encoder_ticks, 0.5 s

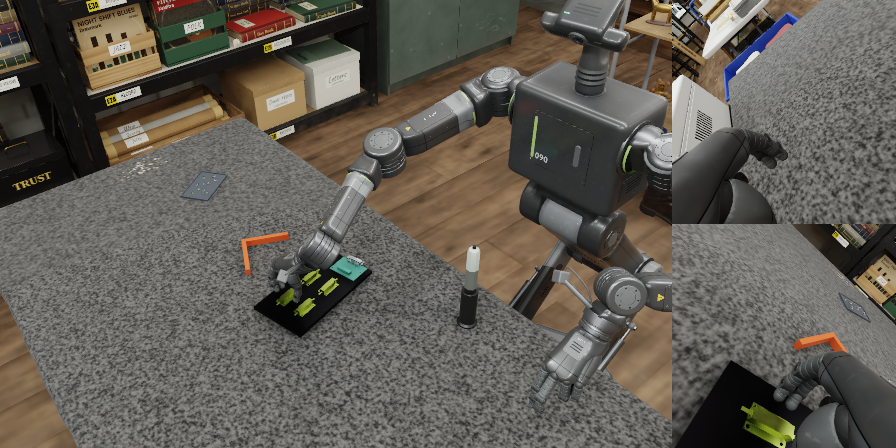R joints 77 19 -95 41 48 -84 113, 638 -327 42, 3 -6 -100, 16 -99 7, 44, tips 15 15 125, 24 75 125, 6 74 126, -10 40 66, -21 39 59. L joints 62 71 -62 115 56 -65 46, 479 331 171, -1 0 -100, -100 1 1, 87, tips 15 4 124, 24 -98 126, 6 -98 125, -10 -40 66, -21 -40 60. Torso joints 291. Base. Camera 1210 706 1155, -46 -64 -61, -79 61 -5
2922,2261,967,2511,2594,1088,3328,44,15,15,125,24,75,125,6,74,126,-10,40,66,-21,39,59,2752,2861,1340,3353,2681,1309,2566,87,15,4,124,24,-98,126,6,-98,125,-10,-40,66,-21,-40,60,291,0,0,2048

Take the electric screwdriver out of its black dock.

2938,2276,974,2544,2594,1063,3329,44,15,17,125,24,76,125,6,76,125,-10,40,66,-21,39,59,2752,2861,1340,3353,2680,1309,2567,87,15,4,124,24,-98,126,6,-98,125,-10,-41,66,-21,-40,60,291,0,0,2048
